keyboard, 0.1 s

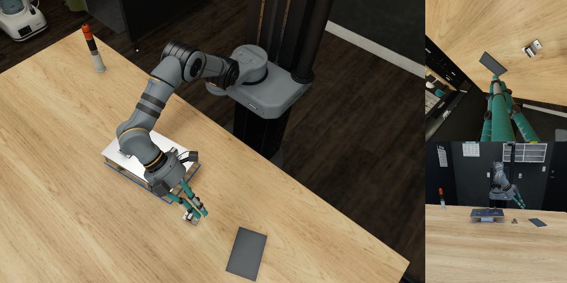R -35 918 383, 55 75 -35, -67 65 36, 12. Base. Camera 1080, 0 83 56, 100 0 0

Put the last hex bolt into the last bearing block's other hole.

> a12 f5 w10 i4 e5 l3 x2
